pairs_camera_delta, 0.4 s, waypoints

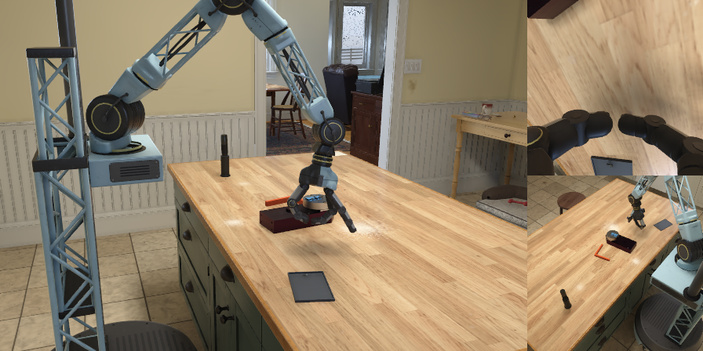R 137 140 1466, -19 97 13, 98 19 -1, 5, tips 0 -15 158, 30 124 157, 0 13 160, -30 124 157. Camera 1362, 0 -96 -26

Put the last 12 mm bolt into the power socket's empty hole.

position x=-7 y=+23 z=-42 rotation rx=+3.0 ry=-27.1 rz=-10.0 grip=+1 thumb thumb_x=+0 thumb_y=-1 thumb_z=-1 index index_x=+0 index_y=+0 index_z=+0 middle middle_x=+0 middle_y=+1 middle_z=+0 ring ring_x=+0 ring_y=+0 ring_z=+0
